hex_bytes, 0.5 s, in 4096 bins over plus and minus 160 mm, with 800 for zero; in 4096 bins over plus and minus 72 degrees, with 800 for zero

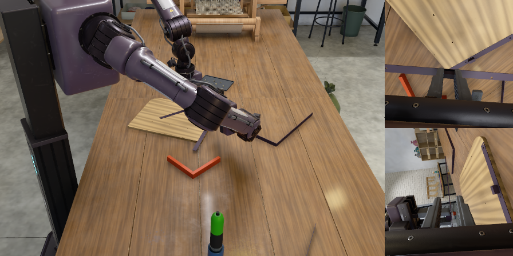R 76 774 1240, -51 17 84, 8 99 -15, 25. L -12 770 1259, 9 99 -14, 86 0 51, 17. Base. Camera 1655, 0 57 82, 100 0 0

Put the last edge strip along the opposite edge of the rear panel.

83874371E7798047FCC5D98471C7FF81A824A2CFFF800800800
